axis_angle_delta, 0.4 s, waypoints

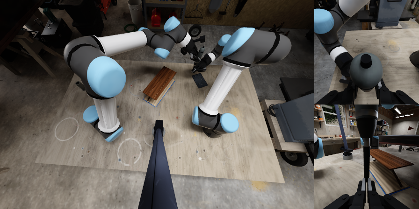R 495 -258 150, -65 74 -16, 75 66 0, 2. L 479 -230 302, -2 -73 -68, -100 4 -2, 31. Camera -103 4 839, 37 3 -93, 7 -100 0

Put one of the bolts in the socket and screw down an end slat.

right position: 0.0 0.0 0.1; rotation: -0.03 -0.03 -1.00 2.2; gripper: 0.2
left position: 0.1 0.1 0.0; rotation: -0.46 0.41 -0.79 0.1; gripper: 1.0
